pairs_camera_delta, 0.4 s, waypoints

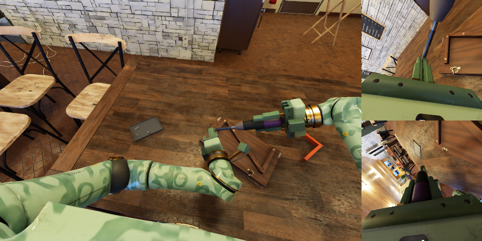R 259 10 500, -87 16 46, 38 81 44, 33. L 116 43 563, 2 -58 82, 41 75 52, 2. Base. Camera 1393, 0 -61 -79

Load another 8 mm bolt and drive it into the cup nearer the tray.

R: position x=-1 y=+0 z=+0 rotation rx=+0.0 ry=-0.1 rz=+0.1 grip=-10 | L: position x=+4 y=+0 z=-3 rotation rx=-2.8 ry=+1.0 rz=+1.6 grip=-1 | base forward=+0 left=+0 turn_left=+0.0
